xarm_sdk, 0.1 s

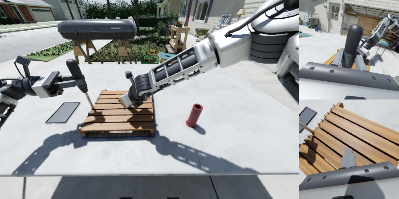R 493 109 69, 44 46 -77, 73 -69 1, 0. L 479 272 209, 35 -94 -2, -94 -35 -1, 34. Base. Head 0 40. Camera 123 -1 404, 77 0 -64, 0 -100 0
right.set_servo_cartesian([493.4, 109.4, 69.3, 179.6, -39.2, 47.0])
right.set_gripper_position(0)
left.set_servo_cartesian([479.4, 271.9, 209.1, -152.8, -89.0, -96.5])
left.set_gripper_position(259)
base.move(0.0, 0.0, 0.0)
head.move(0.1, 39.9)

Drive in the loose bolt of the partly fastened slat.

right.set_servo_cartesian([492.6, 109.5, 57.4, 179.8, -38.1, 46.8])
right.set_gripper_position(2)
left.set_servo_cartesian([480.5, 271.9, 214.2, -190.2, -88.6, -59.4])
left.set_gripper_position(183)
head.move(0.2, 39.9)
